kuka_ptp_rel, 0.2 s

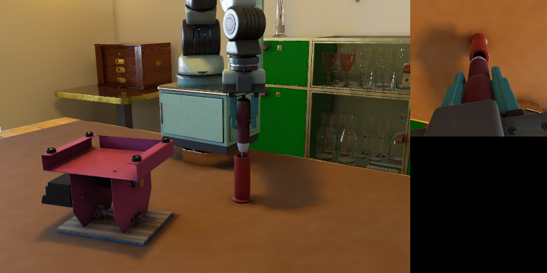R joints -39 27 14 127 -13 28 33, 239 261 196, 0 0 -100, 51 -86 0, 36. Camera 1062 734 417, -79 -56 -26, -57 82 -2

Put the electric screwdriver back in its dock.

PTP_REL {A1 -0.04, A2 0.40, A3 -0.22, A4 0.11, A5 -0.20, A6 -0.51, A7 0.03}
GRIP(26.9)
